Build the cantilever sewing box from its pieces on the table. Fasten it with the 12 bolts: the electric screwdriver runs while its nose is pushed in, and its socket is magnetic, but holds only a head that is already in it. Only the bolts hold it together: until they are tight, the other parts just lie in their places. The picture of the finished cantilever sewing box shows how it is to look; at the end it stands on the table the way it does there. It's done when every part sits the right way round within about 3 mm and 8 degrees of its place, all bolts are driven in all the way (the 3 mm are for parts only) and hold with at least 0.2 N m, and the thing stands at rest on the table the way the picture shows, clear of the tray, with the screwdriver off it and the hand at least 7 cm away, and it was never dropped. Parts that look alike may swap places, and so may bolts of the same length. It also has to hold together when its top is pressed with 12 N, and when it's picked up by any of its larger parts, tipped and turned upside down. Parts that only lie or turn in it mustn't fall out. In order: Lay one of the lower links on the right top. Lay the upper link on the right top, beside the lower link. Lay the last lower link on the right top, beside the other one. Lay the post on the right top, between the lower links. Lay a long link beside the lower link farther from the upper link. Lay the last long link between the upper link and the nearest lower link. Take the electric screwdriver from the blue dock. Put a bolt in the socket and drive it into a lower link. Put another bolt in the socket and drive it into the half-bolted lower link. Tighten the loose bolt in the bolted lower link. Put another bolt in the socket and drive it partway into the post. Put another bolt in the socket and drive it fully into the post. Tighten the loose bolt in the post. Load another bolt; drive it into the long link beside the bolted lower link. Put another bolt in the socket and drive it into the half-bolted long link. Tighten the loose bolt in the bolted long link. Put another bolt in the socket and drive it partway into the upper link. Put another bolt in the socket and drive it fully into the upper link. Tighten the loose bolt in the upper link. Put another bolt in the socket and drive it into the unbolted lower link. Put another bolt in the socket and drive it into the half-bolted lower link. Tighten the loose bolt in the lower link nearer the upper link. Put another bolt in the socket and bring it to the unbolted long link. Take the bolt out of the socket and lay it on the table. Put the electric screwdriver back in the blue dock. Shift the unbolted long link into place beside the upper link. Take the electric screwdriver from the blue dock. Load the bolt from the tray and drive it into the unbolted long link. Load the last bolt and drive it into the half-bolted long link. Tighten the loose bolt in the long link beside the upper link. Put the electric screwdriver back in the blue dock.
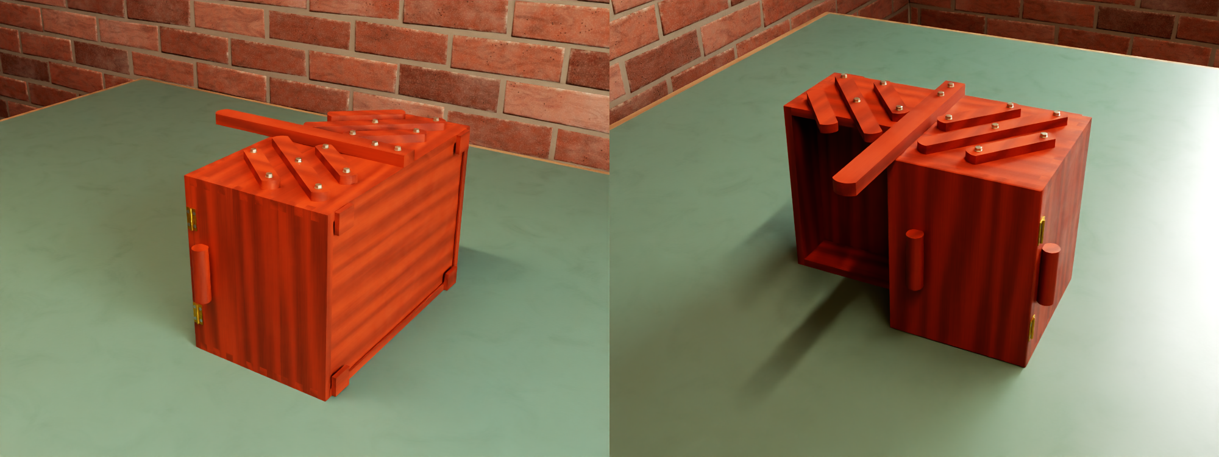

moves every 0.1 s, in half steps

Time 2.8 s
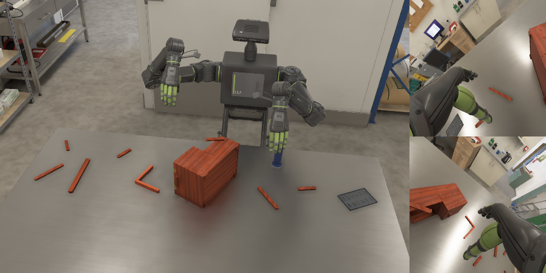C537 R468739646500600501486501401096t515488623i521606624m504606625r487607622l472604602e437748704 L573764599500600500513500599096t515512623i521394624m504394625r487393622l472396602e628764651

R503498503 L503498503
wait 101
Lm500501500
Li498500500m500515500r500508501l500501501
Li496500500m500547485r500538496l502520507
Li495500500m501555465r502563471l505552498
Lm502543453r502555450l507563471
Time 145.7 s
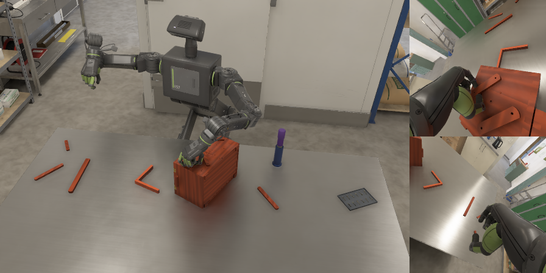C537 R369755693500600501485501401018t517524607i517570608m506544574r490541566l479539559e352757769 L487788585501600495597500525009t518470606i519437607m507455563r490457556l479458551e554763647

Lt499503500i499495500m500501504r500502503l500500502
Li499494500m500502507r500503504l500501503
Li498494501m500501509r500502507l501502506
Lt500501500i499498501l501502505
Lm500499504r500501503l500500503
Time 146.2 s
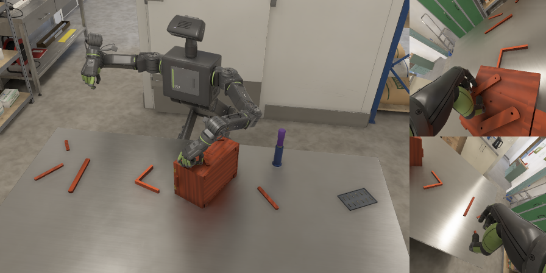C537 R369755693500600501485501401018t517524607i517570608m506544574r490541566l479539559e352757769 L487788585501600495597500525014t517473606i517432607m507457572r490460563l479460557e554763647

Li500500501m500500503r500500502l500500502
Lr500500502l500500502
Lr500500502l500501502
Li500500501r500500502
hold
hold
Li500500501
hold
hold
hold
hold
hold
hold
hold
Li499500500
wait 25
Li500500501
hold
hold
hold
hold
hold
hold
hold
hold
hold
hold
hold
hold
hold
hold
Li499500500
hold
hold
hold
hold
hold
hold
hold
hold
hold
hold
hold
hold
hold
hold
Li499500501
hold
hold
hold
hold
hold
hold
hold
hold
hold
hold
hold
Li500499500
R501500502
R493510501500506500500 L503498500
R481522502500512500500 L501492502
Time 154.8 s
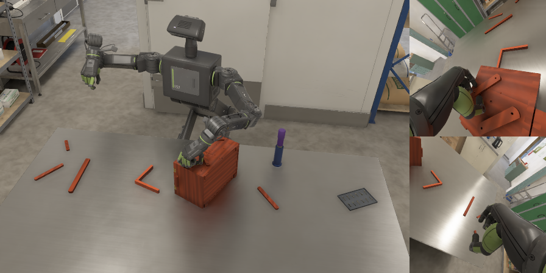C537 R368756693500600501484501401018t517524607i517570608m506544574r490541566l479539559e352757770 L487788585501600495597500525014t517473606i517432607m507457574r490460566l479461559e553763647

R466540502500518500500 L501486502
R456554503500526500500 L501478502t500502500i500499500
R443568503498532501500 L501458502
R436578504498536501500 L501436504t500503500i500498500
R433580504498538501500 L509424514500496500500
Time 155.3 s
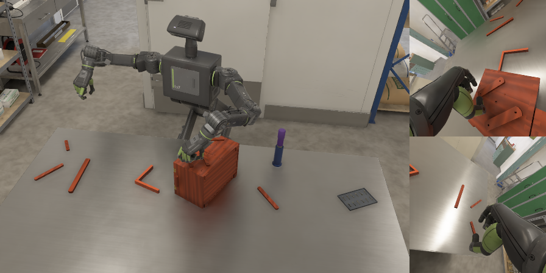C537 R354772693500600501460501409018t517524607i517570608m506544574r490541566l479539559e353760782 L488779585501600495597500525016t517475606i517431608m507457574r490460566l479461559e552759647

R433580504498538501500 L519422526500488500500
R434580502498538501500 L537438545501480502500
R433582501500538500500 L548456561503474503500
R432582502501540502500 L557470569503470503500e583496535
R432582502500540503500 L557474572503468500500
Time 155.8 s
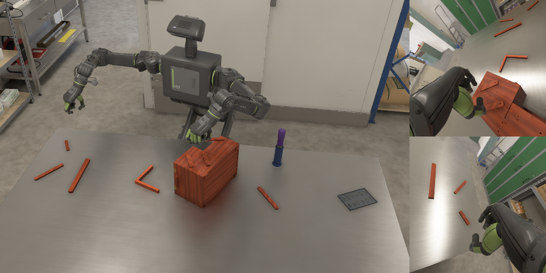C537 R335795694501600501430501429018t517524607i517570608m506544574r490541566l479539559e354762786 L497765598501600495590501543018t517476606i517430608m507457574r490460566l479461559e566755652

R433580501498538501500 L557474572504468502500
R432582502498538501500 L556472573504468502500
R436582501498538501500 L554476572504468502500
R442578499500534503500e497524468 L553476570504470502500
R462570492501524502500 L551478564504472502500
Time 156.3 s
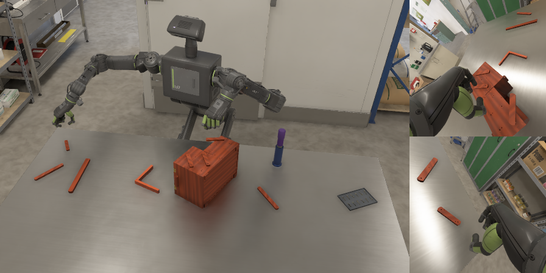C537 R317818694500600500410500457018t517524607i517570608m506544574r490541566l479539559e354768781 L512758617500600498573501568018t517476606i517430608m507457574r490460566l479461559e584754664

R484554487498512501500 L544480557503476500500
R500540487498506501500 L535484546503482500500
R504524492 L525488531503488500500
R503512495 L514492517
R503504497 L505496506500498500500
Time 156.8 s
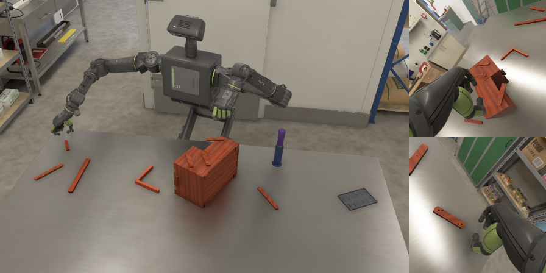C537 R316827692500600500407500462018t517524607i517570608m506544574r490541566l479539559e354772777 L520755627500600499562500578018t517476606i517430608m507457574r490460566l479461559e591753670

hold
hold
hold
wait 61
R503498497
R510498487
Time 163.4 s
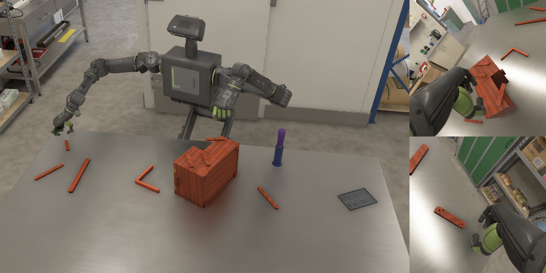C537 R316828691500600500407500462018t517524607i517570608m506544574r490541566l479539559e354772776 L520755628500600499562500578018t517476606i517430608m507457574r490460566l479461559e590753670

R515498474
R519500469
R517500470
R510498484
hold
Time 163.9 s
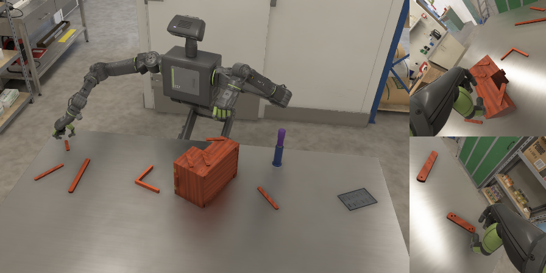C537 R320828684500600500407500462018t517524607i517570608m506544574r490541566l479539559e354775770 L520755627500600499562500578018t517476606i517430608m507457574r490460566l479461559e590753670

R501498502
hold
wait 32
R502498499
hold
R503500497
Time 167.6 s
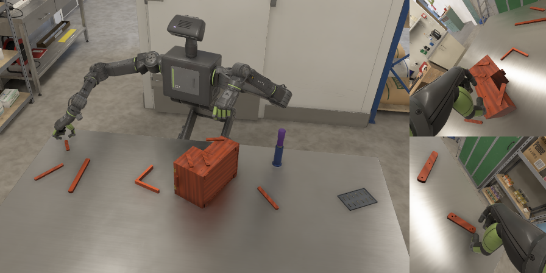C537 R320828684500600500407500462018t517524607i517570608m506544574r490541566l479539559e354775770 L520755627500600499562500578018t517476606i517430608m507457574r490460566l479461559e590753670

R503502495
R505504493
R505504493
R503504495
R502504493
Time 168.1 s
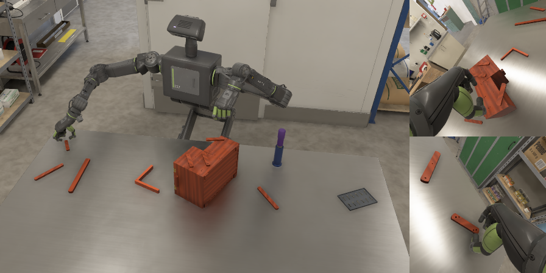C537 R321830682500600500407500462018t517524607i517570608m506544574r490541566l479539559e354777768 L520755627500600499562500578018t517476606i517430608m507457574r490460566l479461559e590753670

R504504492
R505504493
R505504493500502500500
R505504493
R505504493
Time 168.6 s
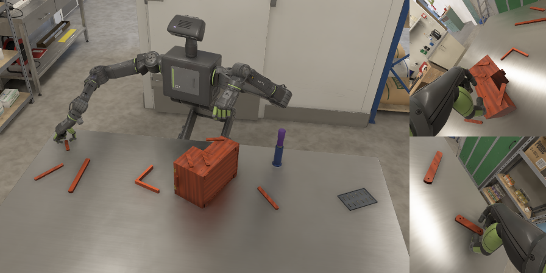C537 R322832680500600500407500463018t517524607i517570608m506544574r490541566l479539559e354778766 L520755627500600499562500578018t517476606i517430608m507457574r490460566l479461559e590753670

R503506495
R502508499
R501508502
R501508502
R501506502
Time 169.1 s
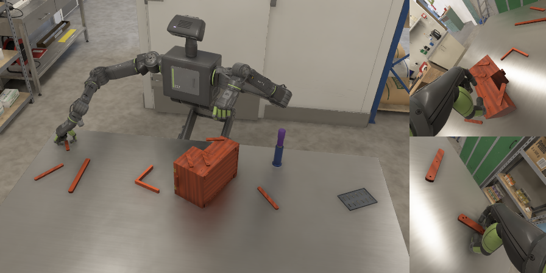C537 R322834679500600500407500463018t517524607i517570608m506544574r490541566l479539559e355779765 L520755627500600499562500578018t517476606i517430608m507457574r490460566l479461559e590753670

R500504503
R500502503
R500502503
R500504503
R501498502
hold
Ri500501500
hold
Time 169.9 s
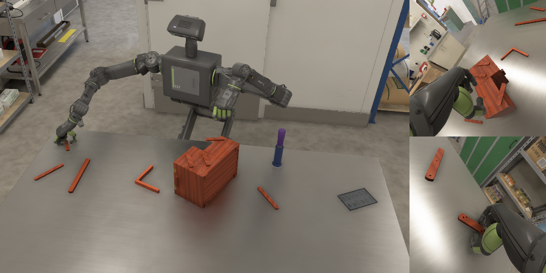C537 R322835679500600500407500463018t517524607i517570607m506544574r490541566l479539559e355780765 L520755627500600499562500578018t517476606i517430608m507457574r490460566l479461559e590753670

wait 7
R498500501
R498502501i499500501
R501502502t500504500i500497501
Rt500502499i500499500
Rt500505499i500496499m500500498r500500498l500500499
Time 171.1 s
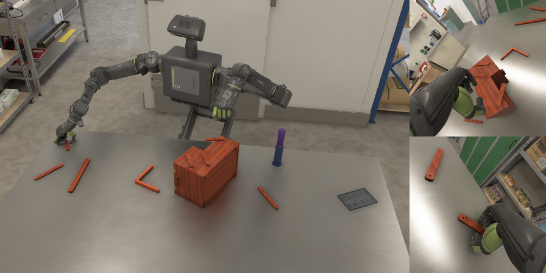C537 R322835679500600500407500463015t517526606i517569607m506544574r490541566l479539559e355780765 L520755627500600499562501578018t517476606i517430608m507457574r490460566l479461559e590753670

R501504502t501506498i501494498m500500497r500500497l500500497
Rm500500497l501500497
Rm500500497r500500497
Rt500503500i500497500m500500497r500500497l501501498
R501502502m500500497l500500498
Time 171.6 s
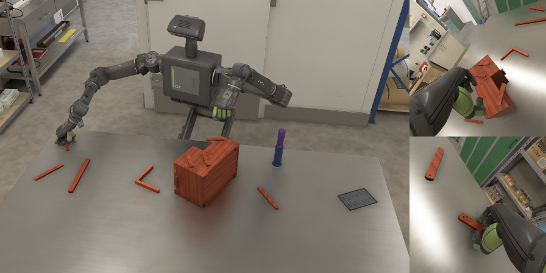C537 R322835679500600500407500463006t518532605i518563606m506544569r490541561l480540555e355780765 L520755627500600499562500578018t517476606i517430608m507457574r490460566l479461559e590753670

Rm500500497r500500497l500500498
Rt500498501i500501501m500500497l500500498
Rm500500499r500501499l500501499
Rt500500501i500499501m500500502r500501502l500501501
R501504502t500503500i500497500m500500501r500501501l500501501
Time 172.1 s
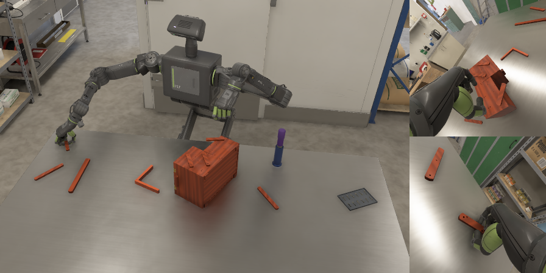C537 R322835679500600500407500463006t518532605i518563606m506544567r490541560l479540554e355780765 L520755628500600499562501578018t517476606i517430608m507457574r490460566l479461559e590753670

Rt500504499i500496499m500501499r499501499l500501499
R501504502t501505498i501495499m500500497r500501497
Rm500500497l500501498
Rm500500497r500501498l500501498
Rm500501498r499501498
